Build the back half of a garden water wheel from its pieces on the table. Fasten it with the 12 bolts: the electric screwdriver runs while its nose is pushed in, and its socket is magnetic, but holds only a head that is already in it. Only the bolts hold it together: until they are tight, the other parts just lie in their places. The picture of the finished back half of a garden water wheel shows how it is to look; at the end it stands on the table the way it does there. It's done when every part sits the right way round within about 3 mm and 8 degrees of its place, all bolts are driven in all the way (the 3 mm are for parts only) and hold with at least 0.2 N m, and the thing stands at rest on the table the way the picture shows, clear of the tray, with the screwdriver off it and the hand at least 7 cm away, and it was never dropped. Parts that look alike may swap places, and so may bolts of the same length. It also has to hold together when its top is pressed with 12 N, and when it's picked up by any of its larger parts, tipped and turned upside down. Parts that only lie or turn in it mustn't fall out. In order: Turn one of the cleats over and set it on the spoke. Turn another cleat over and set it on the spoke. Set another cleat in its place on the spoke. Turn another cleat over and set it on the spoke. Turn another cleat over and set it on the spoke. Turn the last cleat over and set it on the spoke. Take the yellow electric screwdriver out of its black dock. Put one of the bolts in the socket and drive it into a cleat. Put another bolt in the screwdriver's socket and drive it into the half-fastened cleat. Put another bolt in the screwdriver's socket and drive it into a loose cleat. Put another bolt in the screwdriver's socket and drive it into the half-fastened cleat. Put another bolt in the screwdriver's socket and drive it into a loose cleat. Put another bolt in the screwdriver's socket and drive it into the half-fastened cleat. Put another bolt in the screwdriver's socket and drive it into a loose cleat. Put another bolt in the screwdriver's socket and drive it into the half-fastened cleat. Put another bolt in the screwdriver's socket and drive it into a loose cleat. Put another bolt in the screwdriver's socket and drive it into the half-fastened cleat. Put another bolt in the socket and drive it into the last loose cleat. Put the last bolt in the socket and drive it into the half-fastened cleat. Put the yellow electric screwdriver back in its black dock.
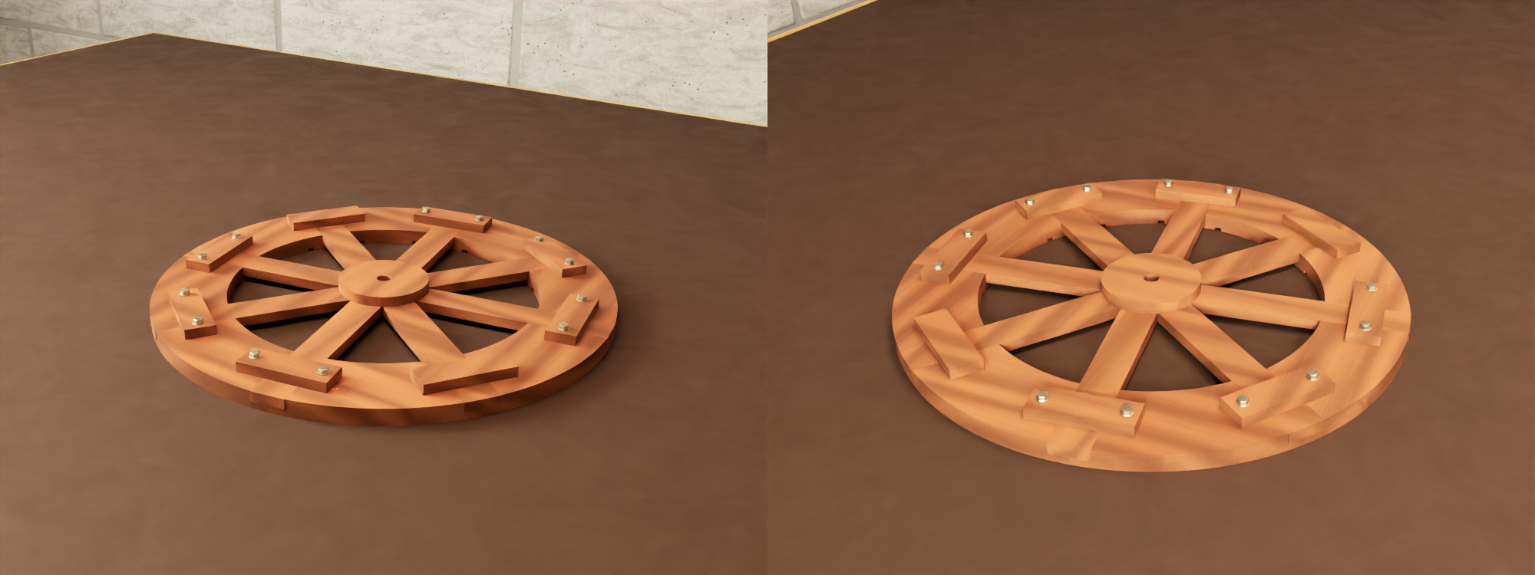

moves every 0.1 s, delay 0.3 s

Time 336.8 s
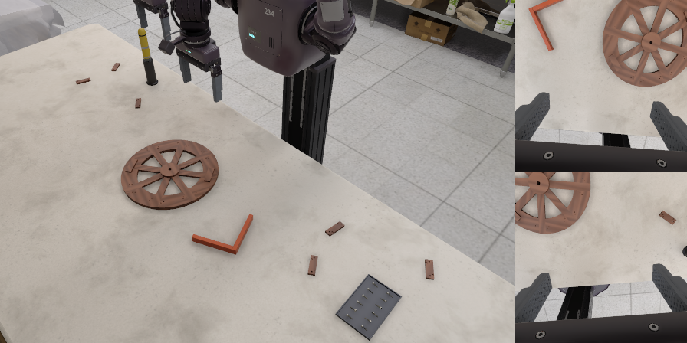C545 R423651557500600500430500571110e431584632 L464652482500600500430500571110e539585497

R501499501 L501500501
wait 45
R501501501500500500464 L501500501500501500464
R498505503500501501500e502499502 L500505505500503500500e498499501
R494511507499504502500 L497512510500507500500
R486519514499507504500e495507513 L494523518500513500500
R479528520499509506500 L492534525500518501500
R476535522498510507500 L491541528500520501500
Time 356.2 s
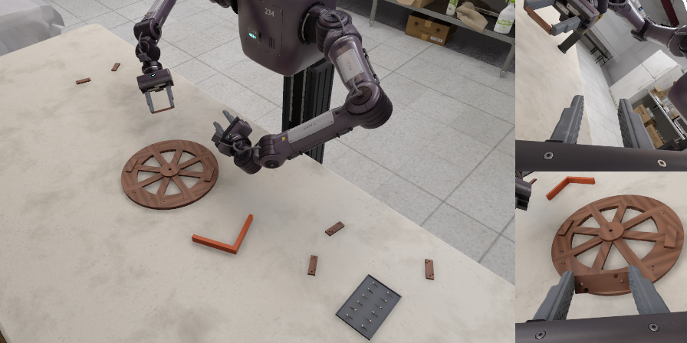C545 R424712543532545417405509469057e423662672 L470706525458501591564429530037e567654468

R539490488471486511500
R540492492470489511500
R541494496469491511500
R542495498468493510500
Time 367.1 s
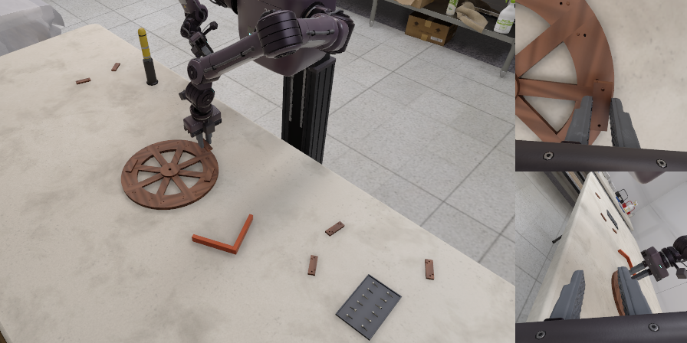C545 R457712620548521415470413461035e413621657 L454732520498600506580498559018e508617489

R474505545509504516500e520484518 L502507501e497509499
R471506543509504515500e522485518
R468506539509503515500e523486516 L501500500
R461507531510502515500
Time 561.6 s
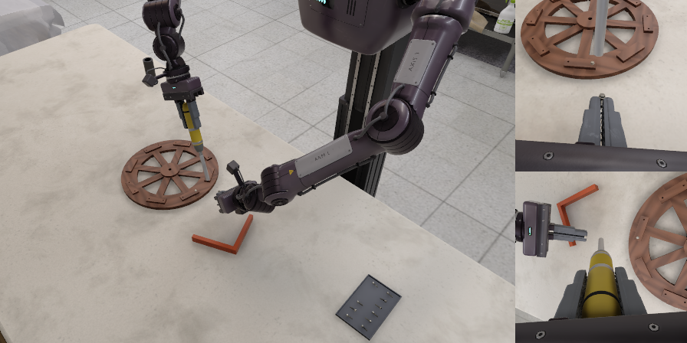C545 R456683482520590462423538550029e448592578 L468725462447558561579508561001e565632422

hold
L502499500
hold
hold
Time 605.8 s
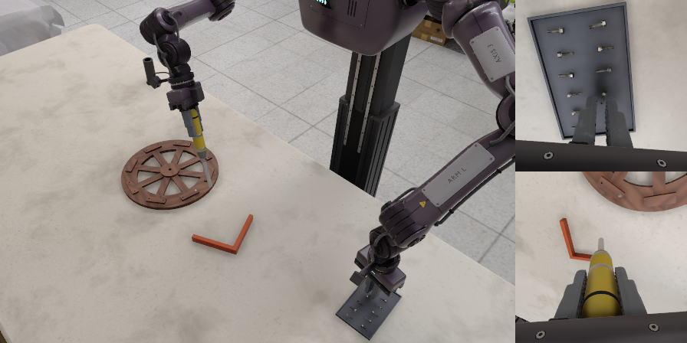C545 R457687481520589460533532589029e469636576 L568739390500600499444501583009e618615405

L501505502500504500500
L500505501
L501505500
L501503501
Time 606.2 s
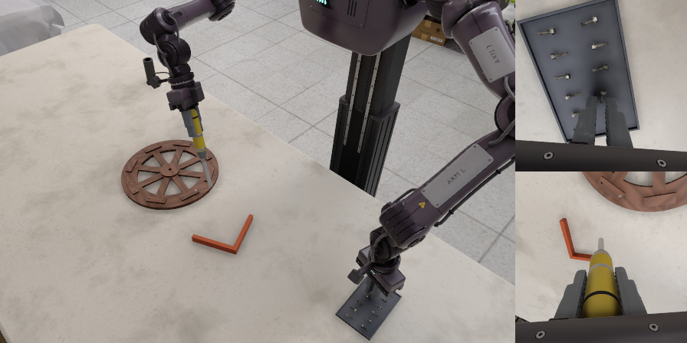C545 R457687481520589460533532589029e469636576 L569741390500600500453500588009e617615405

L501502501
L500501501500500500491
hold
hold
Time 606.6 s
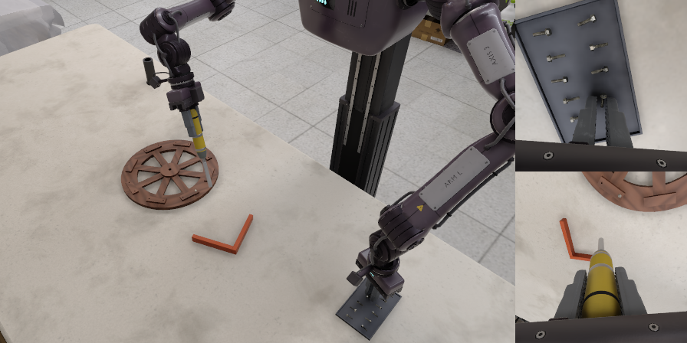C545 R457687481520589460533532589029e469636576 L569743390500600499453500588009e617616405

hold
hold
L502501499
hold
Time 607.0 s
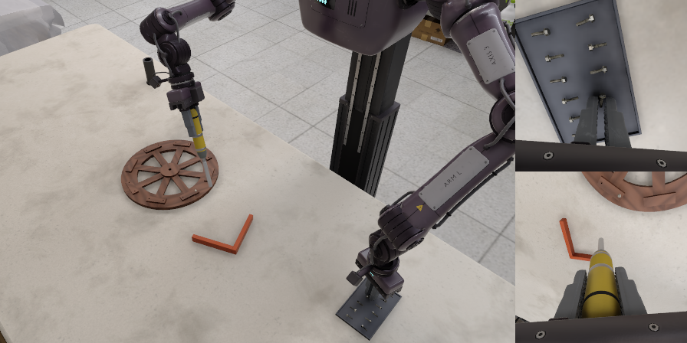C545 R457687481520589460533532589029e469636576 L569743391500600500453500588001e616617405

hold
hold
hold
hold
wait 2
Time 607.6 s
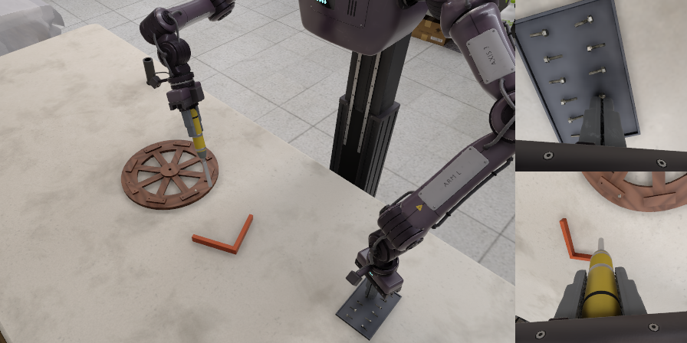C545 R457687481520589460533532589029e469636576 L569743391500600500453500588001e616617405

R501498501499499500500 L502499500
R501498501499497501500e496495501 L502496500
R500498501499496502500 L498490503500502501500
R500497501498495503500e493492501 L492483507501504502500
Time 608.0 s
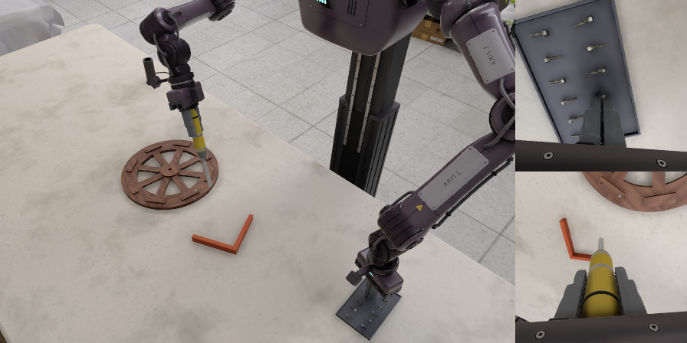C545 R457687481520589460533532589029e469636576 L569743390500600500453500588001e617617405

R501496501498493503500e491489502 L482481514503507504500e499491496
R500495502498490504500e490487502 L470482520505511506500
R499496502497489505500e489486503 L461485526507515508500
R499496502497488505500e489485504 L457486531507517509500
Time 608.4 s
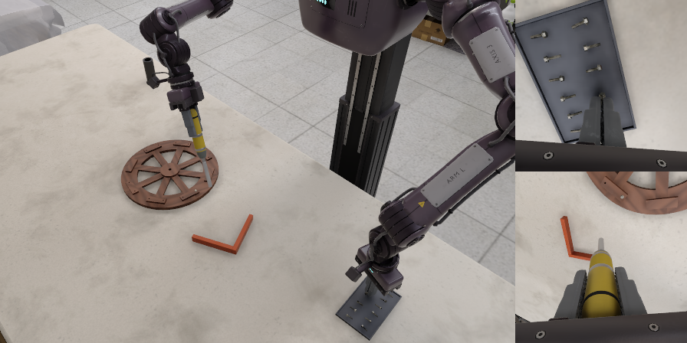C545 R457686481520589460525535590029e466632578 L566738392498600501457498590001e618613404

R500494502497487505500e490484503 L456487533507518510500
R501493502497487506500e491484502 L455487535507518511500
R501494503497487506500 L456489535506518512500
R501494503497487506500 L456489535505518513500
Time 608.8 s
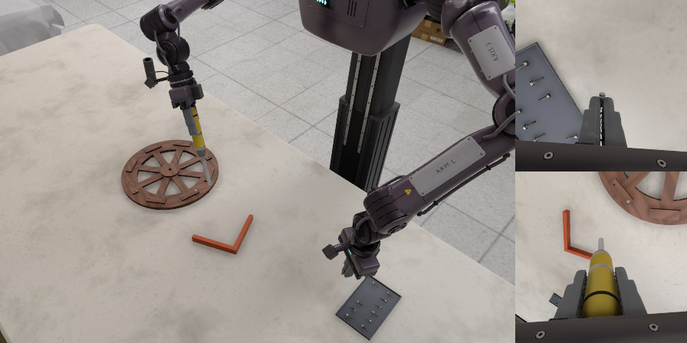C545 R457685481521589460506539592029e461625580 L549732404487598513480485597001e613614403

R501494502497487506500 L456490534505517513500
R500495502497487506500 L456491534505516514500
R499495502497487506500 L457493533504516514500e474509502
R500495502497487506500e495492500 L457494533503516515500
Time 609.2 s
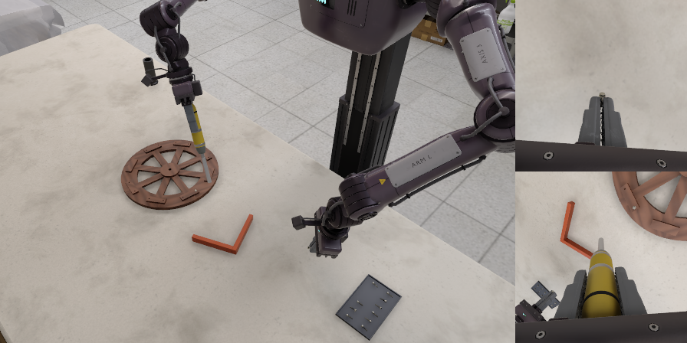C545 R457683482520590461484543589029e460621581 L529727419475593526510475596001e605617403

R501495502497487505500e493487500 L455494533503516516500
R501495502497488505500 L456496533503515516500
R502497502497489505500 L456498532502515517500
R502499501498491504500 L456499532501514517500
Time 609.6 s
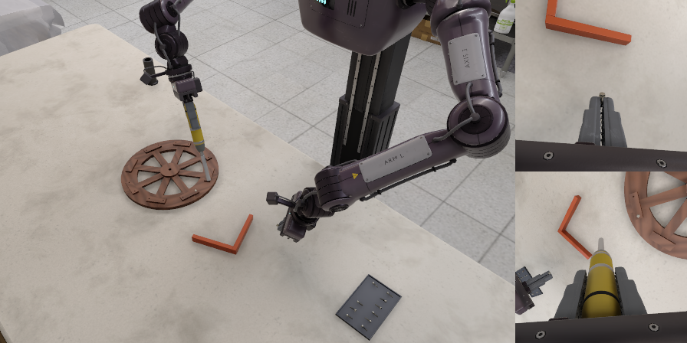C545 R456681482520590461463544582029e458618582 L509724434464585539539475589001e593621405

R501500500499493503500 L457501531501513517500
R501501499499494503500 L457503530500513518500
R502502498499496502500 L459503528500512518500
R503503497 L462502528500510517500
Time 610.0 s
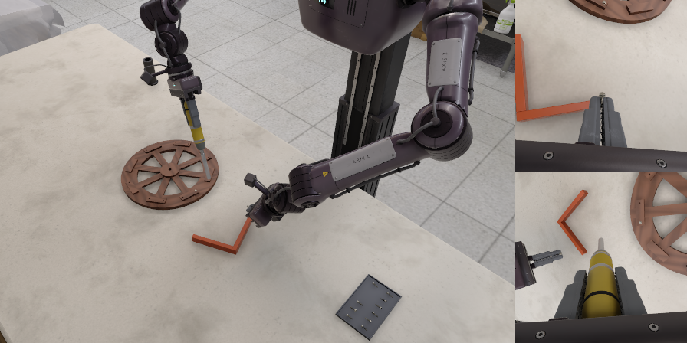C545 R456681483521590461448544573029e457617582 L488724448454573551563486576001e579628411

R503503497 L470502524500508514500
R503503498 L480500517500505509500
R502502499 L490499509500503505500
R503501499
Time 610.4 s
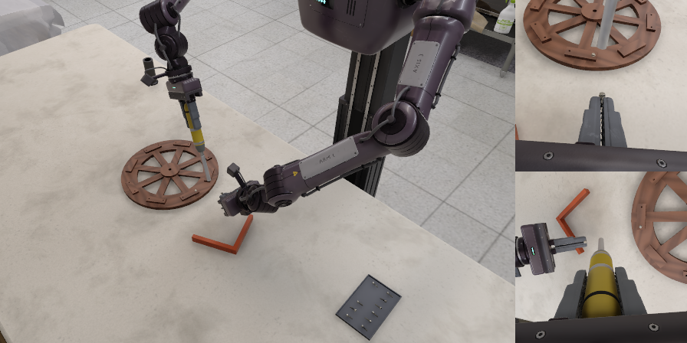C545 R456682482520590461444543570029e457618581 L472725459448561559576502565001e568632420

hold
hold
hold
hold
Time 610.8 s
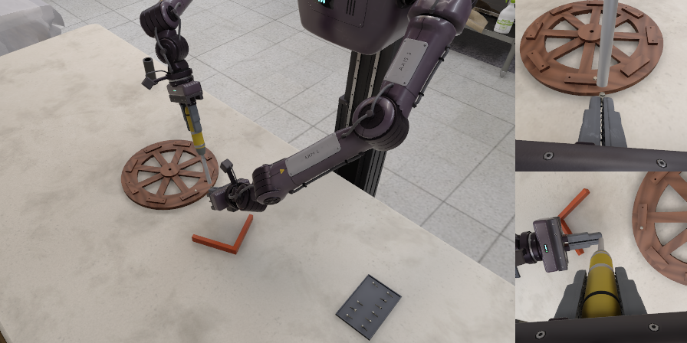C545 R457684481520590461444543570029e458619580 L466725464446556563579509560001e563634425

hold
hold
hold
L501498500
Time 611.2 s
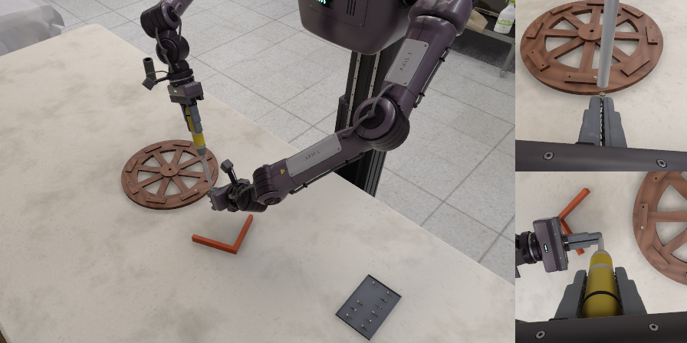C545 R457684481520590461444543570029e458619580 L466726464446556563579509560001e563634425

hold
R501498500499499500500
hold
hold
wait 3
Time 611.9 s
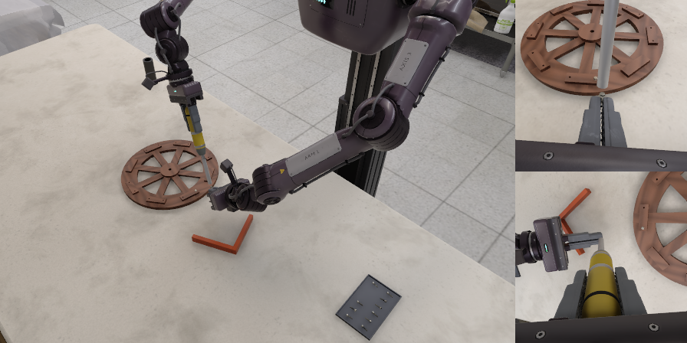C545 R457684481521590461443544570029e458619580 L466725464446556563579509560001e562634425

R502499500
R503501499
R504503498
R504503498
R503501498500498501500
R502500499498489505500
R502500499495478510500
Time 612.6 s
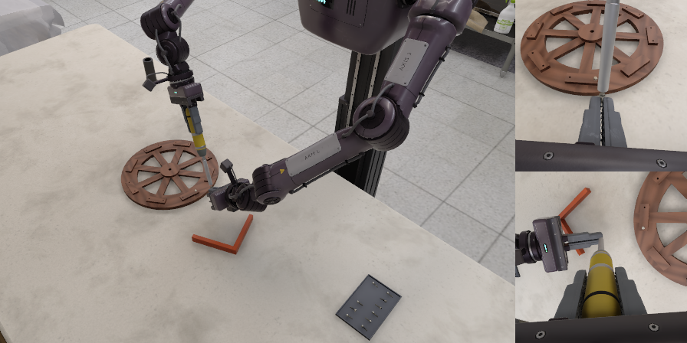C545 R457685480521590461443544570029e458620580 L466725464446556563579509560001e562634425

R502500500492467515500
R502499500491461518500
R502499500491458519500
R502500500491459518500
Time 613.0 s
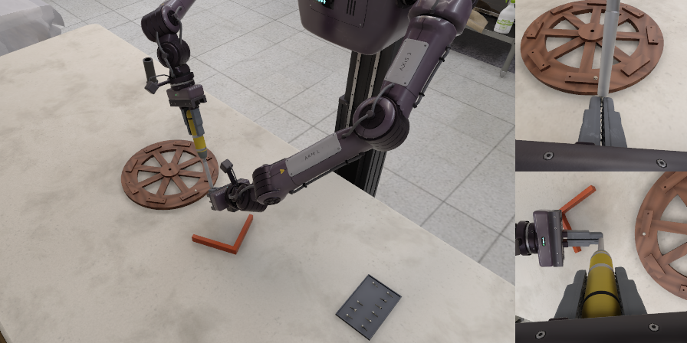C545 R458686480521590462429541557029e458619579 L466726464446556562579509560001e562634425

R502500500492466515500e496495498
R502500500495479510500
R502500499501506497500
R502500499507531486500
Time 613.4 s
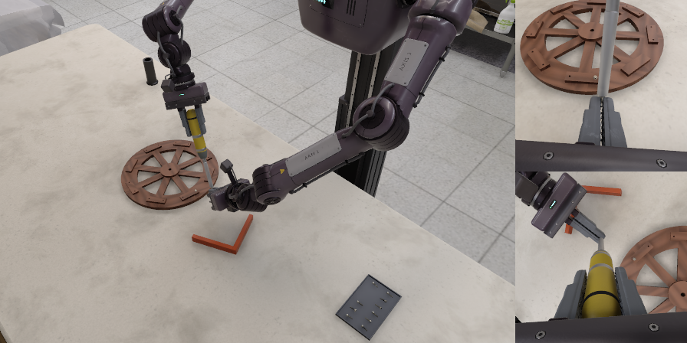C545 R458686480520590461402518492029e456616579 L466726464446557562579509561001e562634425

R503500499509543481500
R503500500509546480500
R502501500509546480500
R502500500509543480500
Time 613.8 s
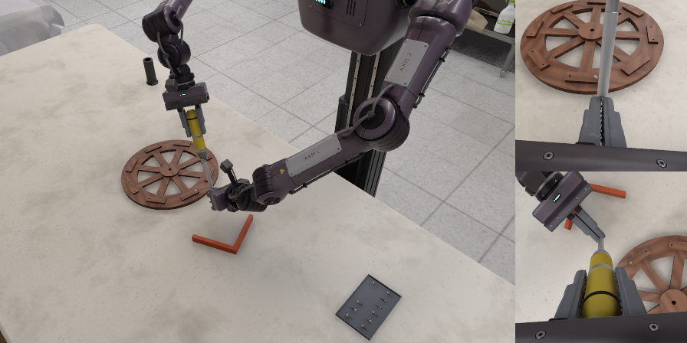C545 R458686480520590462403523503029e456617579 L466726464446557562579509560001e563634425

R502500499507535484500
R502500499505525489500
R502499499502513494500
hold
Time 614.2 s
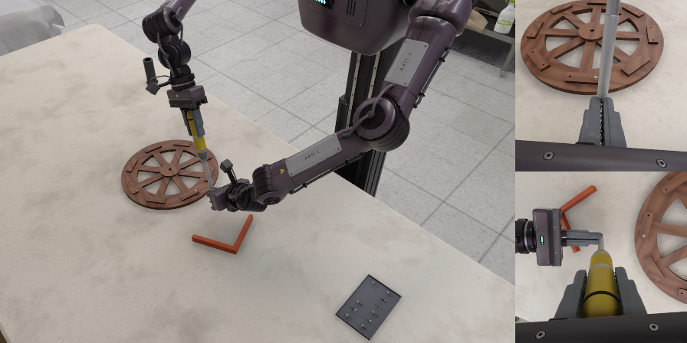C545 R458687480520590461442543570029e458620579 L466725464446557562579509560001e563634425

hold
hold
hold
R502499500499495502500
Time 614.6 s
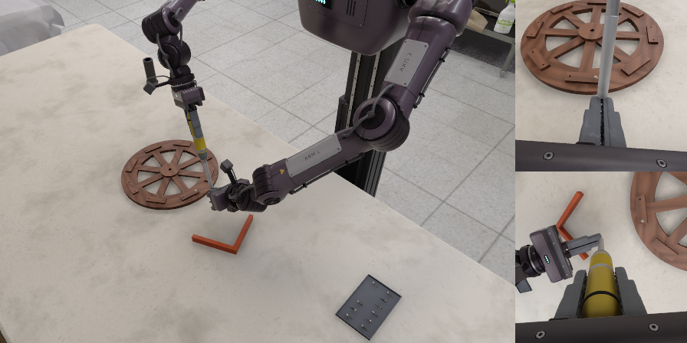C545 R458687480520590461459544580029e458621579 L466725464446557562579509560001e563634425

R502498500497487506500
R502498500495478509500
R502498500493470513500
R502498500492465515500
R502498500491463516500
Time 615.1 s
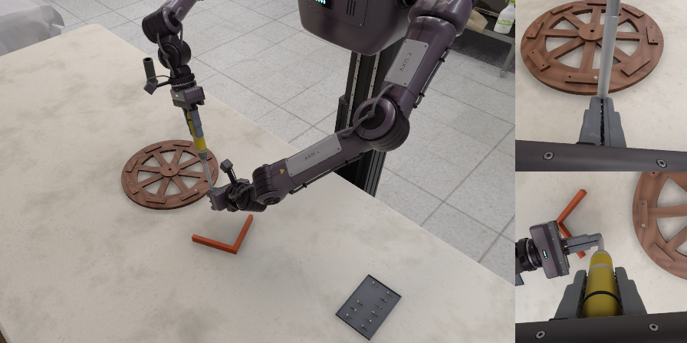C545 R458687480520590462441542569029e458620579 L466725464446556562579509560001e563634425

R502498500493470513500
R502498500496485506500
hold
hold
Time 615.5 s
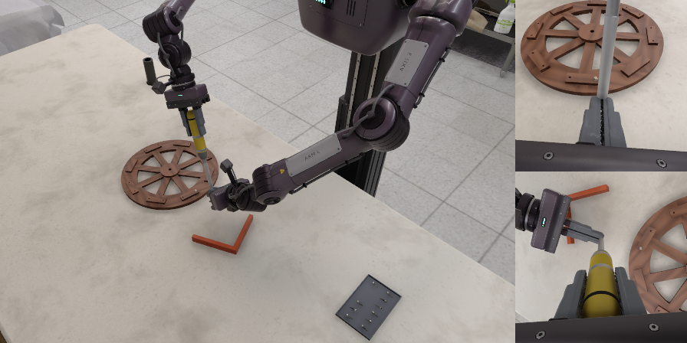C545 R458687480520590461408531526029e457618579 L466725464446556563579509560001e563634425

R502498500500500500500
hold
hold
hold
hold
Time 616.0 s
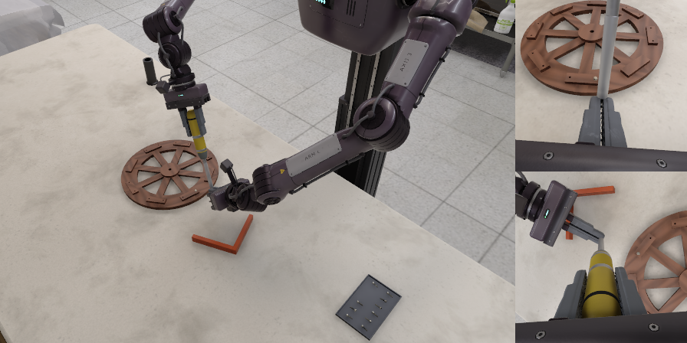C545 R458687480520590461407530522029e457618579 L466725464446556563579509560001e563634425

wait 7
L502500500500500500514
L502500500500500500508
hold
hold
hold
hold
R501497501 L502498500
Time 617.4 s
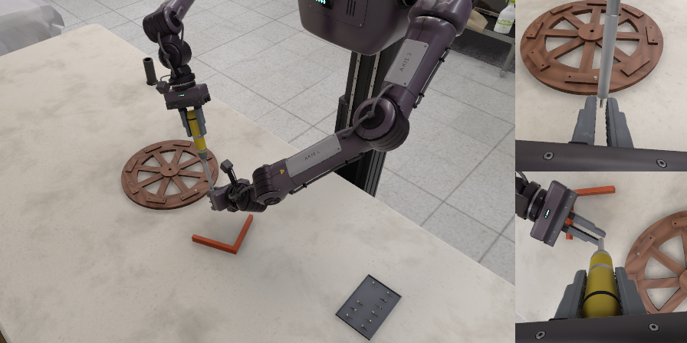C545 R458687480520590461407530522029e457618579 L466726464446556563579509560015e563634425

R500495502 L504496497
R497493502502502500500 L509494492499499500500
R493493501505505501500 L516493486498499498500e512491483
R488496496509509502500e491499479 L525493479497499496500
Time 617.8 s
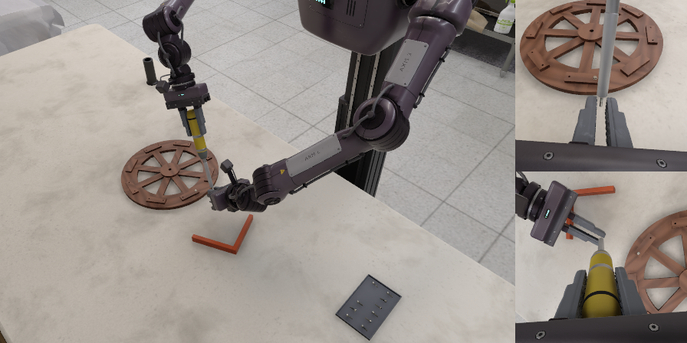C545 R458686480520590461407530522029e457618580 L466725463446556563579509560009e563634424

R484501492513513503500e486497466 L533494473495499494500
R481504489515516504500e485496457 L540496469494498492500
R480506488515518505500e486494454 L543497467493498491500
R481506490513516506500e489491457 L544497466493498490500
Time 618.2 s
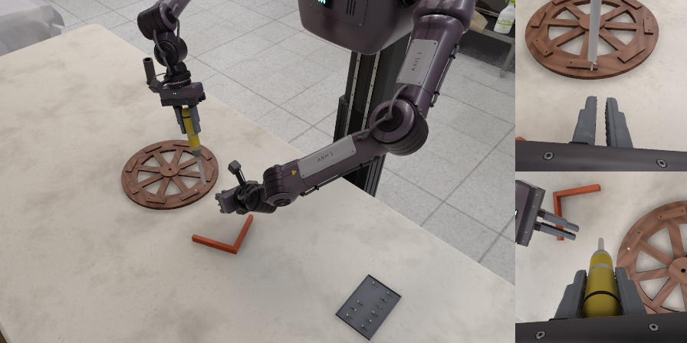C545 R452685479513595472410523538029e453617571 L476723455448563558578507562009e572629415

R486508494510512505500e493492466 L543498467493498490500
R492508497506508503500e496493477 L542498467492498490500
R498505500502504502500 L541500467492497490500
R500502501 L540502468492497490500
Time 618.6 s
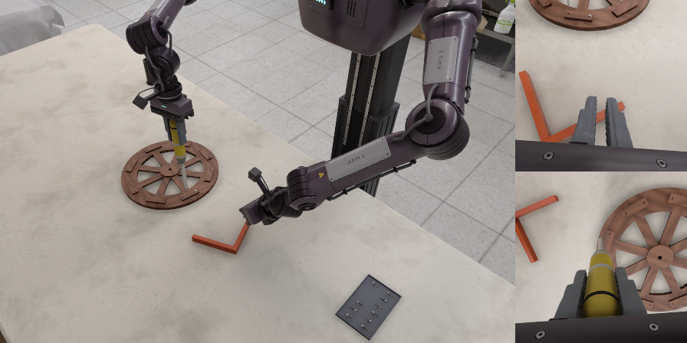C545 R444689474501599490421507561029e448614554 L495722439456575549577503564009e585620405

R501501501500500500500e499498496 L540503468492497490500
L540503467492497490500
R501498500 L542505467492497491500
L543506467491497491500
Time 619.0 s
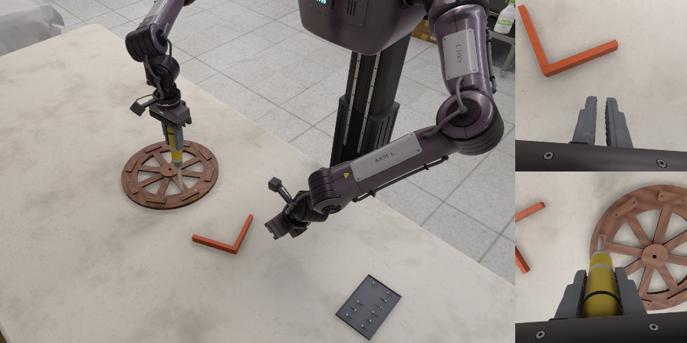C545 R443691474499600492423505564029e448613552 L512722425467587537574500568009e594613401

L543506467491497491500e511489496
L542507468492497491500
L540508467492497491500
L539509467491497491500
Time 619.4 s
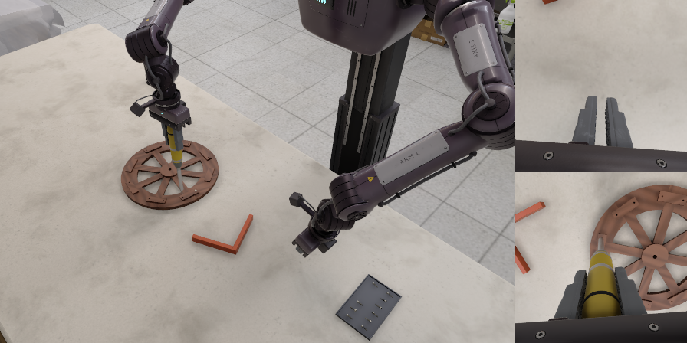C545 R443691474499600492423505564029e448613552 L531725410478595524570498571009e602608399

L540510469491497491500
L538511471491497492500
L535513471492497493500
L528515475493497494500e494504500
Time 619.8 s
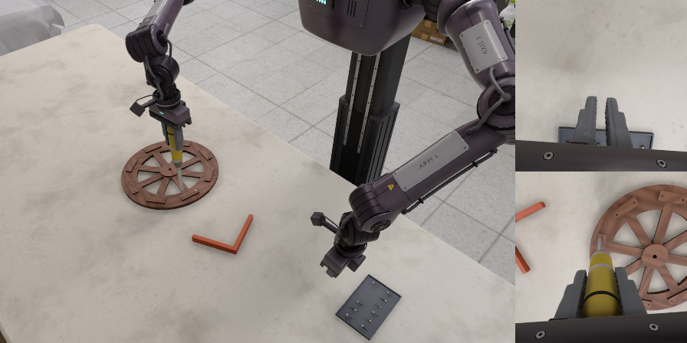C545 R443691474499600492423505564029e448613552 L548729395490599511567498575009e607606399

L520514484495498496500
L510510492497499498500
L506508498
L503504500
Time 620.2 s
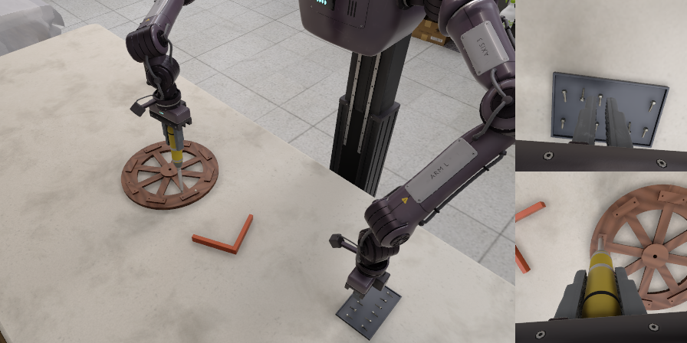C545 R443691474499600492423505564029e448613552 L561736384498600501563500577009e607608399

hold
hold
hold
L500499501
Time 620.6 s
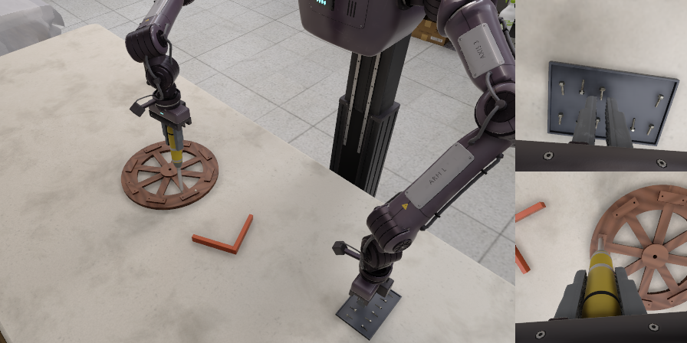C545 R443691474499600492423505564029e448613552 L562738384499600500563500577009e607609400

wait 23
R501500501 L500501501
R501503500501500500500e499497492 L500504501
R500506499502499500500 L500506501
R500506498502499500500e499497488 L501506501
R501505498502500500500 L502506501
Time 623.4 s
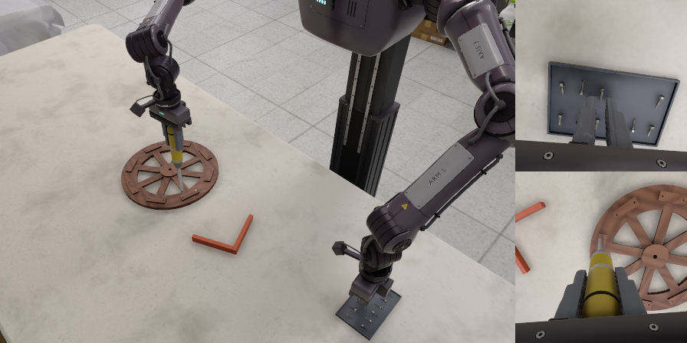C545 R443692474500600493423504564029e448612551 L562739384499600500563500578009e606610400

R500502498e499496489 L502505501
R500501499501500500500 L500503501
R500501499502500499500e499495488 L500502501
R500501499 L501501501
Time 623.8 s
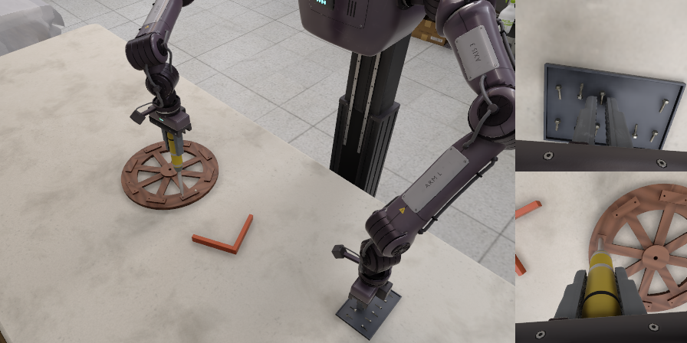C545 R443695472500600496423502563029e447611547 L562742384499600500563500577009e605611400

R500500498502500500500e499495488
R501500498
R501501498502500500500e500495488
R501501499
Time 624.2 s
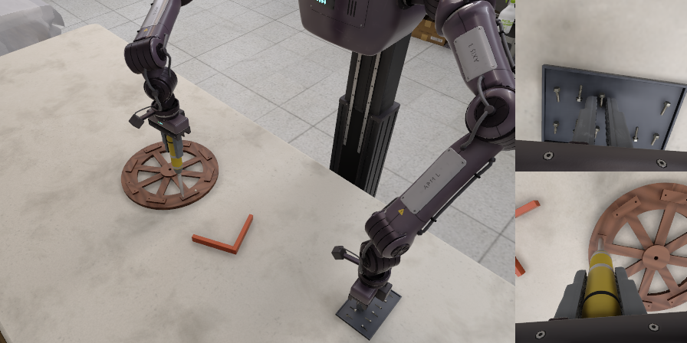C545 R442696471501600499423501563029e447609543 L562743384499600500563500577009e604612401

R501502500
R500501501
R500501501
hold
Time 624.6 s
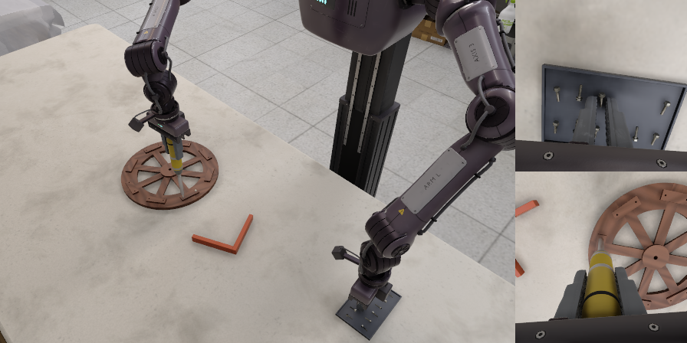C545 R442696470500600501423500563029e447608540 L562743384499600500563500577009e604612401

hold
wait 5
R500499503498500500500
R500497506497499501500e497494509
R500497507497499501500
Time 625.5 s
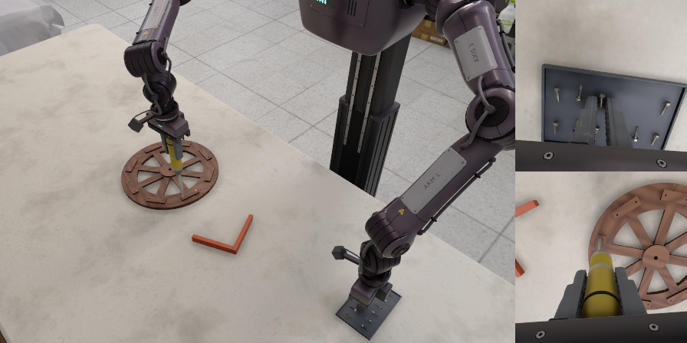C545 R442696470501600501423500563029e447608540 L562743384499600500563500577009e604612401

R500497505498500500500e498493505
hold
R501499499
R501500498501500500500
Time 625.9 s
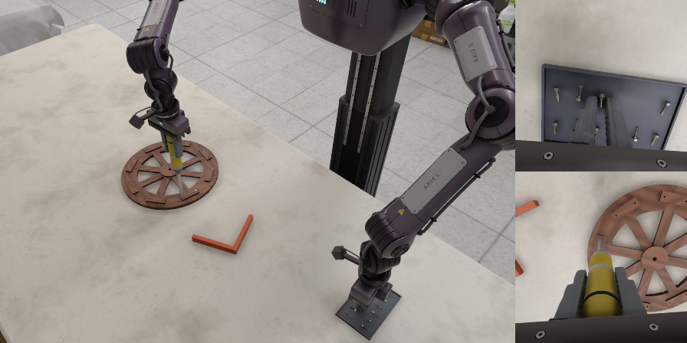C545 R442696472500600498422501563029e446605545 L562743384499600500563500578009e604612401

R500500498502500500500e500496487
R500500498502500500500
R500500498502500500500e500495487
R500500499
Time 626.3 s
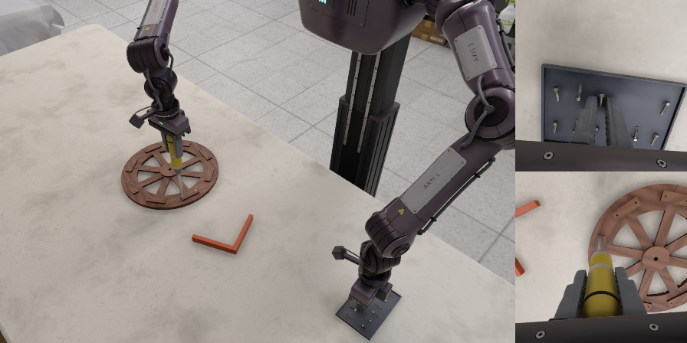C545 R442696471500600498422501563029e445604542 L563743384499600500563500577009e604612401

hold
hold
hold
hold
